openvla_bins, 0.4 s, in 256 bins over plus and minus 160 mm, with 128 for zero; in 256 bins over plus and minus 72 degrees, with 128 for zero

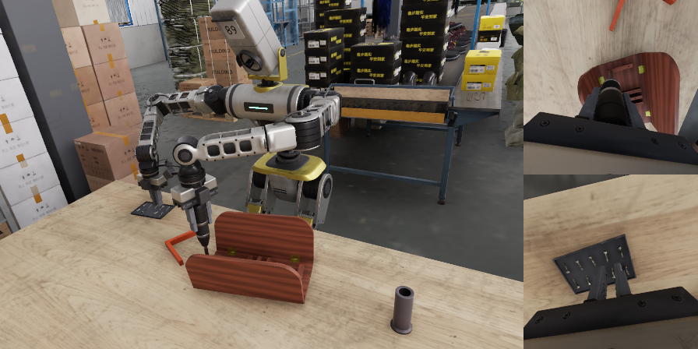R -410 109 1391, 10 90 43, 87 13 -47, 14. L -163 130 950, 9 90 43, 71 -36 60, 38. Base. Camera 1462, -10 -90 -43

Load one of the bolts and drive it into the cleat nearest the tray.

128 128 128 128 128 128 33 128 129 128 128 128 128 0 128 128 128
